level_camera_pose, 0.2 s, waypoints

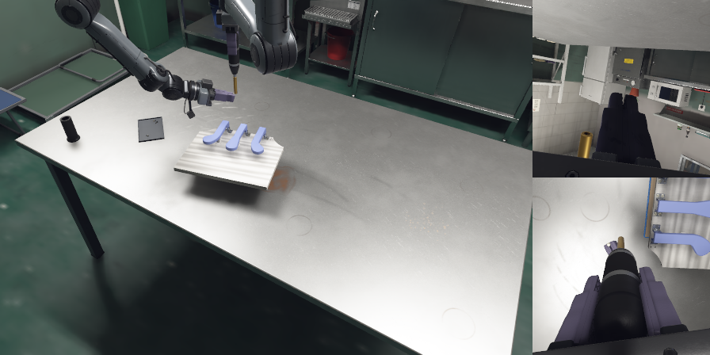R -103 542 1207, -1 100 1, -6 0 -100, 36. L -123 738 1231, 92 31 24, -25 0 97, 2. Base. Camera 900, 1 68 74, 100 -1 0
R474636552499600501494500400036 L469685558592531524475500597002 B500500500

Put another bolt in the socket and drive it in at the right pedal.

R474635552499600501494500400000 L469685558592531524475500597000
